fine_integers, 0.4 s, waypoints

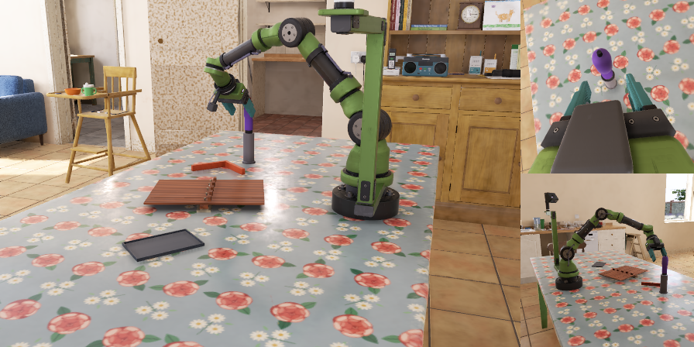R 466 -299 189, -10 -71 -70, -99 14 0, 66. Camera -163 1224 426, 33 -90 -27, -94 -35 0
46614,-29920,18934,16044,-18533,6780,6628

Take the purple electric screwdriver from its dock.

46267,-34599,13071,16049,-18530,6777,6628
